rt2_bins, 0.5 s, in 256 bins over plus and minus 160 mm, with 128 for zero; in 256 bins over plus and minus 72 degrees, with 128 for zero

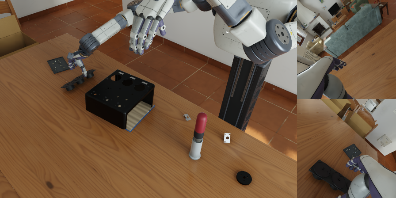R 526 -635 849, 0 -4 -100, 9 -100 4, 84, tips 15 -3 124, 21 96 125, 4 96 125, -12 97 122, -28 97 106. L 617 -57 1278, 0 0 -100, -100 0 0, 96, tips 15 12 123, 21 -106 124, 4 -106 125, -13 -107 122, -28 -104 102. Base. Camera 1074 361 1611, -55 -51 -66, -68 74 0

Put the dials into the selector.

0 128 125 126 128 128 128 95 128 138 128 128 118 128 128 118 128 128 117 128 128 121 131 128 128 128 128 128 128 0 128 128 128 128 128 128 128 128 128 128 128 128 128 128 128 128 128 128
